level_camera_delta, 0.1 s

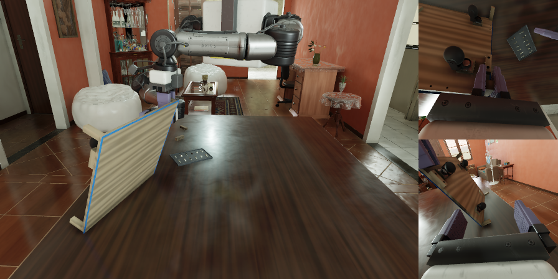R -207 303 917, -39 -3 -92, -92 0 39, 94. L -129 201 752, -4 100 3, 37 -1 93, 13. Base. Camera 466, 0 39 92, 100 -1 0

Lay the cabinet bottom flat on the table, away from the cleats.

R500500500500500500500 L471496512495502490487 B500500500
